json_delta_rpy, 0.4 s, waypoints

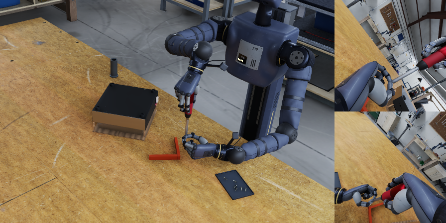R 639 67 281, -4 0 -100, 99 14 -4, 22, tips 15 26 124, 24 62 125, 6 64 125, -10 43 56, -22 42 51. L 637 61 144, 0 -99 17, -100 0 1, 0, tips 18 -40 106, 19 -51 108, 7 -45 63, -10 -43 55, -22 -42 51. Base. Camera 1741 876 1152, -64 -53 -55, -67 74 6

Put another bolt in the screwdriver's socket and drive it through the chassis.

{"right": {"position": {"x": 0.3, "y": 0.0, "z": 0.0}, "rotation": {"roll": -0.2, "pitch": -0.3, "yaw": -16.6}, "grip": 0.07, "thumb": {"thumb_x": 3.1, "thumb_y": 22.8, "thumb_z": -7.0}, "index": {"index_x": -2.1, "index_y": -11.0, "index_z": -3.8}, "middle": {"middle_x": 0.3, "middle_y": -8.3, "middle_z": -3.3}, "ring": {"ring_x": -0.1, "ring_y": -0.7, "ring_z": 0.2}, "little": {"little_x": 0.6, "little_y": -0.8, "little_z": 0.6}}, "left": {"position": {"x": -0.3, "y": -0.3, "z": 0.8}, "rotation": {"roll": 0.1, "pitch": 0.0, "yaw": 0.0}, "thumb": {"thumb_x": 2.9, "thumb_y": -18.2, "thumb_z": -12.6}, "index": {"index_x": 4.2, "index_y": 16.7, "index_z": -14.1}, "middle": {"middle_x": 0.0, "middle_y": 0.5, "middle_z": 0.4}, "ring": {"ring_x": -0.1, "ring_y": -0.2, "ring_z": -0.2}, "little": {"little_x": 0.4, "little_y": 0.0, "little_z": 0.0}}, "base": {"forward": 0.1, "left": 0.0, "turn_left": 0.0}}
